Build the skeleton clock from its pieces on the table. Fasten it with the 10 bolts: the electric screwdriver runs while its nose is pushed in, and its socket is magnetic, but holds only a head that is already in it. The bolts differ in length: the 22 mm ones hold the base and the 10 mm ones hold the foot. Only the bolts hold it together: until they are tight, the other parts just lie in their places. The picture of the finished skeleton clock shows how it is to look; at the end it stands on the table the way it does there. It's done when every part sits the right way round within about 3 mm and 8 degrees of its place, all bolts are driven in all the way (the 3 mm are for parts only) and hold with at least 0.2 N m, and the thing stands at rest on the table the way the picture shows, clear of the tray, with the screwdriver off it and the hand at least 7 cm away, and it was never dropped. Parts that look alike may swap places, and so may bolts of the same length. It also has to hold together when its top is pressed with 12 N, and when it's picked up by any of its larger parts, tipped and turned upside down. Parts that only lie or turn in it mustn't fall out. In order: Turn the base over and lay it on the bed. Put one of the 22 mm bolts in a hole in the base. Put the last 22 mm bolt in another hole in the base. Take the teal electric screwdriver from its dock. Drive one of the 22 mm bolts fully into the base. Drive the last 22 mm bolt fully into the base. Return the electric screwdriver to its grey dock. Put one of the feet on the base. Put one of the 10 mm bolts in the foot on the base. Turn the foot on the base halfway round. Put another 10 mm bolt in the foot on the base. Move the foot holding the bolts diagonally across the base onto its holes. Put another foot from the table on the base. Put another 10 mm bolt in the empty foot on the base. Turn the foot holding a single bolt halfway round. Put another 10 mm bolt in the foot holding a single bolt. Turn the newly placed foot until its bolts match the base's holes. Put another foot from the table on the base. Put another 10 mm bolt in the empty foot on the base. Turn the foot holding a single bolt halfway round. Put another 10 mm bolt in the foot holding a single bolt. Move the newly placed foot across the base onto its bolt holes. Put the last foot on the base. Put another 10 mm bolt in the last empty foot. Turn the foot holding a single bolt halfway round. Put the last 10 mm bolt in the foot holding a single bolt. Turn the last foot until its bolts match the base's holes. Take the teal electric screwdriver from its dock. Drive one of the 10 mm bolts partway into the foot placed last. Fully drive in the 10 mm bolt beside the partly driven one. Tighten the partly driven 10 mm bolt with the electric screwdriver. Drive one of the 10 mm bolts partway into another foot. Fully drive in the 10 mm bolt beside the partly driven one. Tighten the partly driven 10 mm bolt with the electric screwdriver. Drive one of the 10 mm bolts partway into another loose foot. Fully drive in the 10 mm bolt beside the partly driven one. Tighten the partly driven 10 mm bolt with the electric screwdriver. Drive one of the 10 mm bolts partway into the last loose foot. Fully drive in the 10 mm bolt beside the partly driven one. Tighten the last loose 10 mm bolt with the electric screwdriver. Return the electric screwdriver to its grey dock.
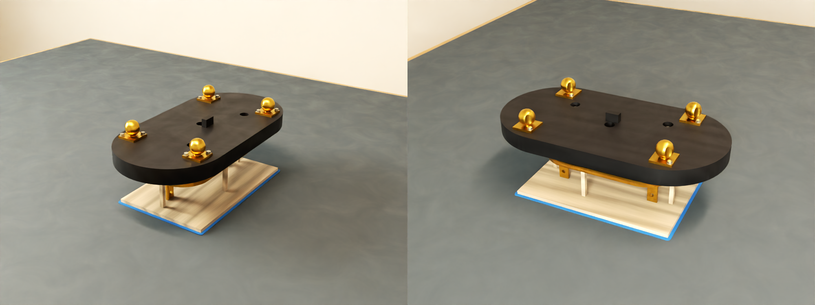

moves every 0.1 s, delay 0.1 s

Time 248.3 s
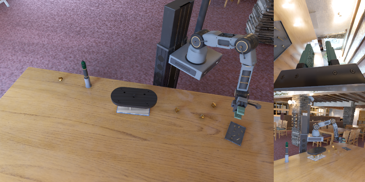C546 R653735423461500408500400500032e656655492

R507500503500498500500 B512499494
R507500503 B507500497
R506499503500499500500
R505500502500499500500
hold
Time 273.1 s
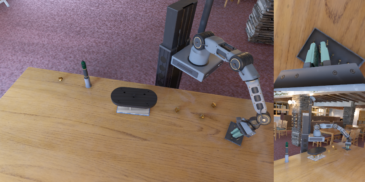C546 R650765409440579490484500599010e651674476

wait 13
R500500500500500500497
R500500500500500500507
hold
hold
hold
R500500500500500500497
hold
hold
hold
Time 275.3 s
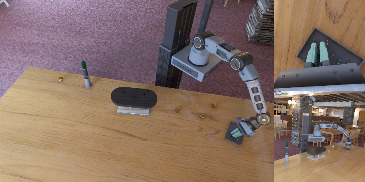C546 R650765409440579490484500599007e651674476

hold
hold
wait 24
R500497500
R499493500
R496487500500501500500
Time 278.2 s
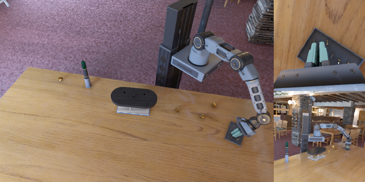C546 R650764409440579490484500599006e651674476

R491483499500503499500
R476484497500507497500
R460488495501511496500
R451490495501513495500
R450490497500513495500
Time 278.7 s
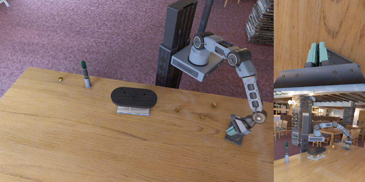C546 R637756408443582498496500600006e644666474

R450489500500514495500
R451490502500514495500
R451490505499514495500
R450489507499514495500
R450488509499514495500
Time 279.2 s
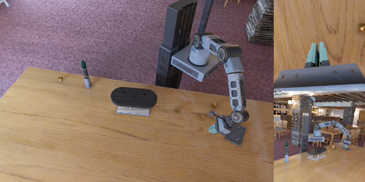C546 R609751409453588511523501597006e627658472

R452489511499514495500
R453489513498514495500
R452490515498515495500
R452490517498515495500
R453490518497515496500
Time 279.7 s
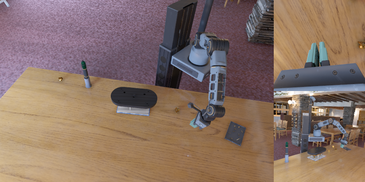C546 R582745417466592519549500587006e609650476

R454490521497515496500
R456491523497514496500
R456490525497515496500
R458489527496515496500
R460489528496515497500
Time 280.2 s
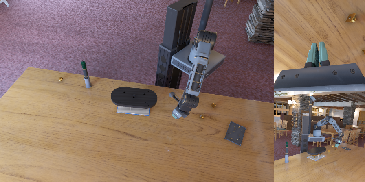C546 R557739429480596521572500570006e594643483

R460489530496516497500
R461489532496516497500
R463488534496515497500
R465490535495515497500
R466492537495516498500
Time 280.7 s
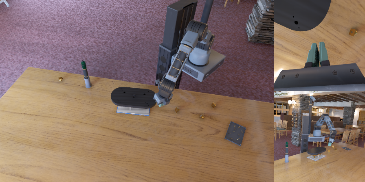C546 R535733448492598516589500545006e582636495

R468492539495516498500
R470492540495516498500
R473493540496515499500
R476495538496514499500
R483504528497511499500
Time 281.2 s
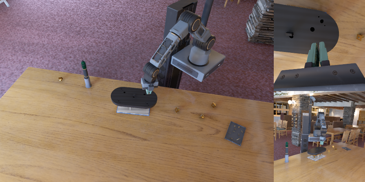C546 R519729470499600508599500516006e574630508

R491512516498506500500
R497514505
R499510501
R500505500
hold
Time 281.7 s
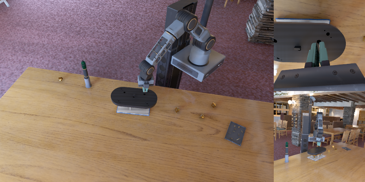C546 R515734476500600505600500508006e570631512

hold
hold
R500500500
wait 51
R500503500
R499507499
R499510498
R499510499
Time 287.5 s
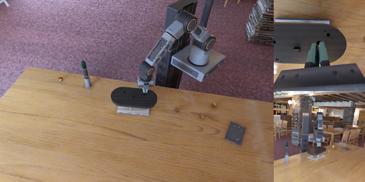C546 R515736476500600505600500509006e569632511

R499507499
hold
R500500500
hold
hold
hold
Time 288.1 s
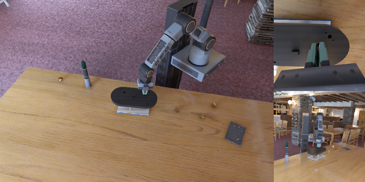C546 R515739475500600505600500509006e568634511

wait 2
R500501500500501500500
R500502500
R500503500
R500504501
R500504501
R500504500
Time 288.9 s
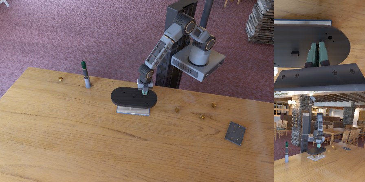C546 R515740476500600505600500508006e567635510

R500504500
R500503500
hold
R500500500
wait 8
R500500500500500500507
hold
hold
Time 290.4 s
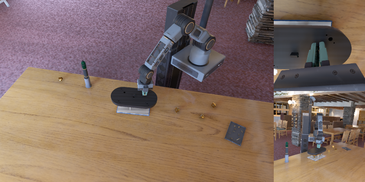C546 R515742476500600505600500508006e567636510

hold
hold
R500498500
R500496500501500500500
R500495500505500500500
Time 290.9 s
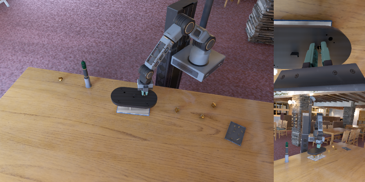C546 R515741476500600505600500508013e567635510

R500496500510500501500
R501497500513500502500
R500496500514500501500
R500497500513500501500
R500498500512500501500
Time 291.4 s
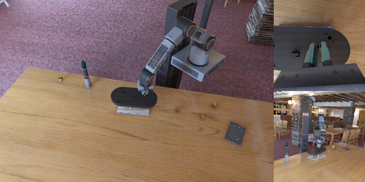C546 R515739476498597526600500508013e568638506

R500498500509500501500
R500498500506500501500
hold
hold
hold
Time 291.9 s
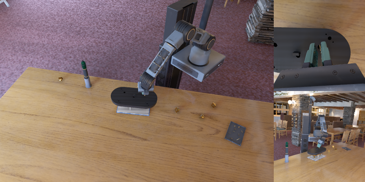C546 R515738476497593537600500507013e568641502

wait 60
R500500500501500500500
R500500499502500500500
R500500499505500500500
R500501499510502500500
R501501499515503501500
R501501499520503501500
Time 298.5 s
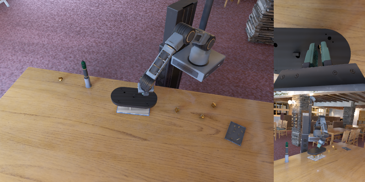C546 R515738475498589545600499506013e567645500

R501501498523504501500
R501503498518504501500
R501504499511502500500
R500503500505501500500
hold
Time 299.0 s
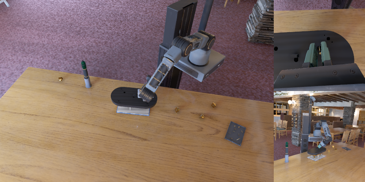C546 R515739474500570572600499500013e565661491

R500500500
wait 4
R500500500500500500497
hold
hold
hold
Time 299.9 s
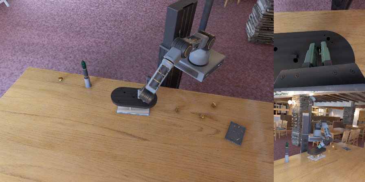C546 R515740474501569573600500499013e565662491

hold
R500500500500500500497
hold
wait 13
R500499500
R500497499499500500500
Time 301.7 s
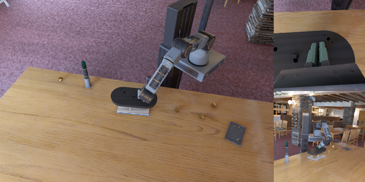C546 R515740474501569573600500499006e565662491

R500496499496500500500
R500497501489500500500
R500499503483500500500
R500500503480500500500
R500501503479500500500
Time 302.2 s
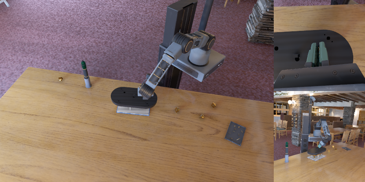C546 R515738475500579561600500500006e566653495

R500501503478500500500
R500500503478500500500
R499499503478500500500
R499499503479500500500
R500499503479500499500
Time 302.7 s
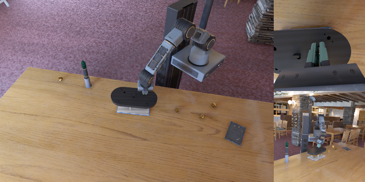C546 R515739476500597524600500500006e567638506

R500499502479500499500
R500499502481500499500
R500499502485500500500
R500499501490500500500
R500500501494500500500
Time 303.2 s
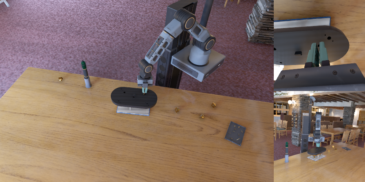C546 R515738477500599488600500500006e568631516

hold
hold
hold
hold
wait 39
R500500500500500499500
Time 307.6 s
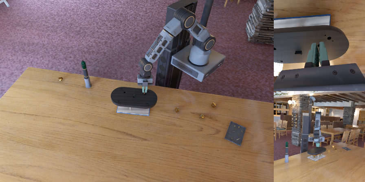C546 R515739478500599483600500500006e568630517

R500501500502501494500
R500502500504501490500
R500503500505501489500
R501502500505501490500
R501501501503500494500
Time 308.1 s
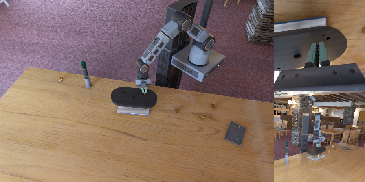C546 R515739478514598489599485498006e565634516

hold
hold
hold
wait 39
R499502499
R499503499
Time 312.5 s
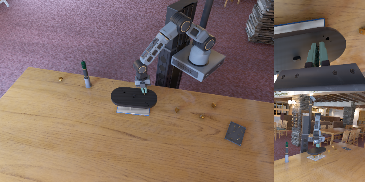C546 R515740478517598490598482498006e563636515

R500503499
R501502500
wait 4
R500501500
hold
R500500500
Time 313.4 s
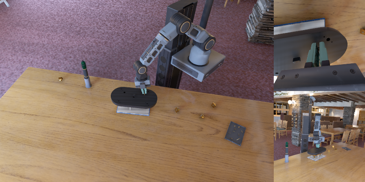C546 R515741478518598490598482498006e563637515

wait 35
R500499500
R500498500
hold
hold
hold
hold
hold
hold
hold
hold
hold
R500501500
R500502500
hold
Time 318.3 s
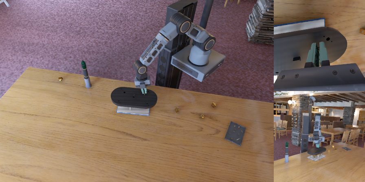C546 R515741478517598490598482498006e563637515

hold
hold
R500501500
hold
hold
R501501499
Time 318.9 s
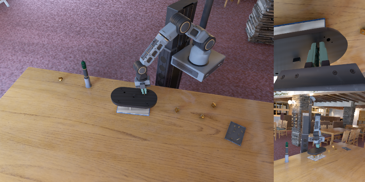C546 R515741478518598490598482498006e562637515

R501502499
R500503500
hold
hold
R500500500
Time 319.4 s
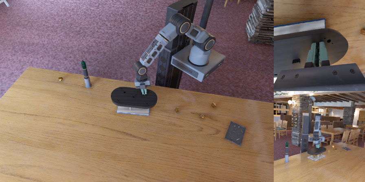C546 R515742478518598490598482498006e562637514

hold
hold
hold
hold
hold
R500500500500500500507
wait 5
R500497500
R500492500
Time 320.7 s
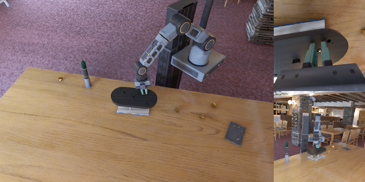C546 R515742478518598490598482498013e562637514

R500489500
R500488500
R500490500
R500495500
hold
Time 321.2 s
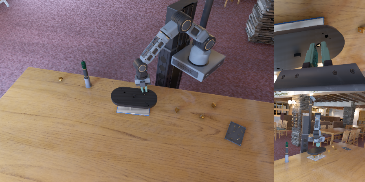C546 R515737478517598490598482498013e564635516

hold
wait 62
R501500498500499500500
R504499493500497500500
R508499485500494501500
R513499475500489501500
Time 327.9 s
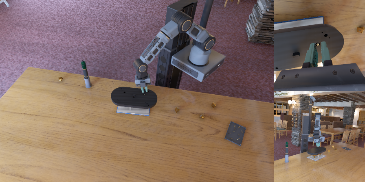C546 R516736476518598491598482500013e564635515

R518499466500485501500
R523499459499483502500
R527500457499482502500
R530500458499481502500
R532501460499481502503
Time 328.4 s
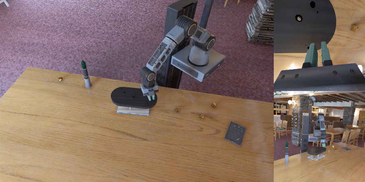C546 R526736457517598495595485528013e570637505

R534503461499481502500
R535505463499482502500
R537505464499482502497
R538505468499482502500
R539505469499482501500
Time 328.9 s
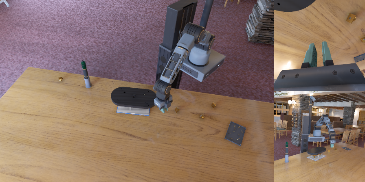C546 R545738436514599499580489560016e579640493

R540505470499483501500
R542504471499483502500
R544504473499483502500
R545505475499483501500
R546506477499483501500
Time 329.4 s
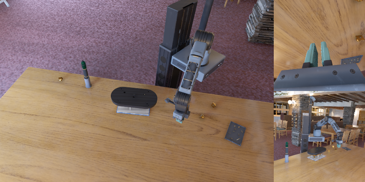C546 R568741419510599502555493583013e591644483

R546506480499483501500
R546506482499483501503
R547508484499483501500
R549508486498483501500
R549507489498484501497
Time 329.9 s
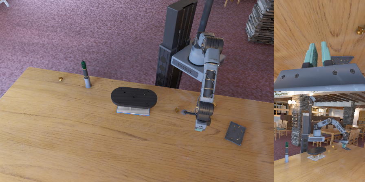C546 R594744408506600504525495597016e604650477

R550507491499484501500
R551508492499483502500
R550508494499484501497
R550508496498484501500
R550508498498484501500
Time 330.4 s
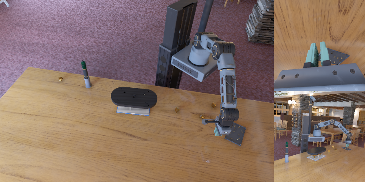C546 R622749402502600503494497600009e619654473

R550506499499484501500
R549507502499484501500
R546508504499485501500
R538511505499488500500
R522515503499494500500
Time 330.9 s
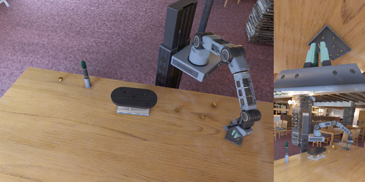C546 R649753402499600501463499593009e633660473

R509516501500498500500
R503512500
R501508500
hold
hold
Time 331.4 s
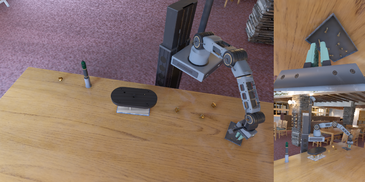C546 R656760403499600501458499591009e637665472

hold
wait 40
R500503500
R500508501
R500511501
R501511501
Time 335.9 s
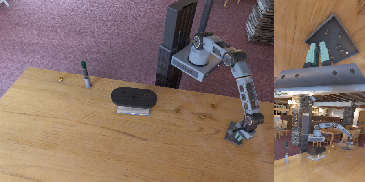C546 R656762403499600501458499591009e637666472

R501508500499500499500
hold
R499500500500500500500
hold
hold
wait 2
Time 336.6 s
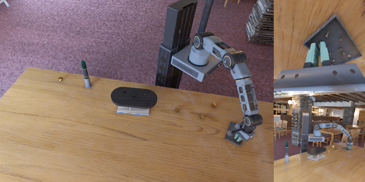C546 R656765403500600500458500591009e637668472

hold
R500501500
R500503500
R500505500
R500505500
R500505500500501500500
R500505500
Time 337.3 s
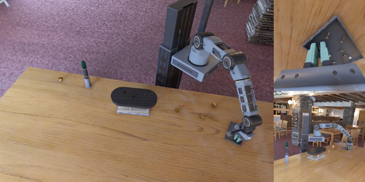C546 R656767403500600500458500591009e637670471

R500503500
R500500500
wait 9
R500500500500500500497
hold
hold
hold
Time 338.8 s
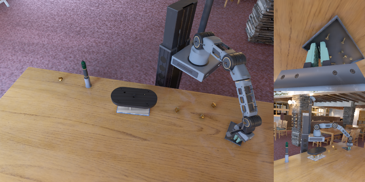C546 R656768403500600500459500591007e637670471

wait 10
R500498500
R500495500
R499494502
R499494504
R499497505
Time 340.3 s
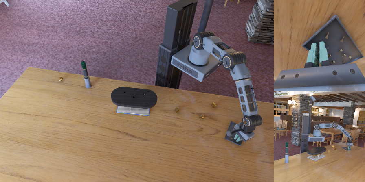C546 R655766404500600500459500591006e637669472

R499502504
R499506502
R500507500
R500505500
hold
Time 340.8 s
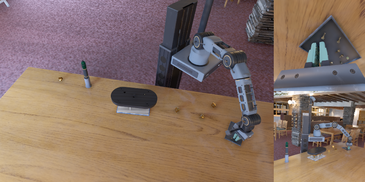C546 R655767405500600500459500591006e637668472

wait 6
R500500500500500500504
hold
hold
hold
hold
hold
